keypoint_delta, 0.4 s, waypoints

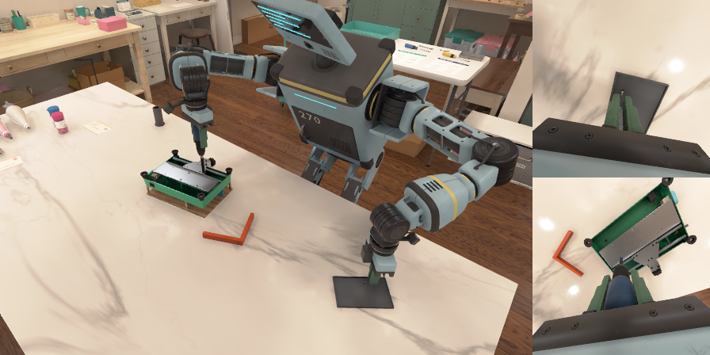R -210 594 976, -1 100 -1, -64 0 77, 34. L 297 797 603, 0 100 0, -1 0 -100, 7. Base. Camera 827, 0 60 80, 100 -1 0

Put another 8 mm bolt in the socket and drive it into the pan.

R503519501478500527521500475 L500511497500499497495499506 B500500500
